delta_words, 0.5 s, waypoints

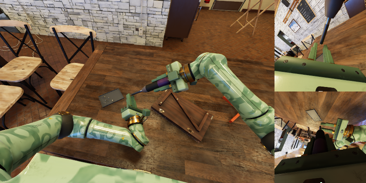R 82 381 325, -76 64 13, 19 41 -89, 33. L -35 481 330, -18 1 98, 65 75 11, 20. Base. Camera 1395, 0 79 61, 100 0 0

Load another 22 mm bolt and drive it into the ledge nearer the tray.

R right 50 up 23 near 28 ccw 2 tipright 11 close 10 L left 14 down 15 near 9 tipnear 7 ccw 2 tipright 14 close 11 B500500500
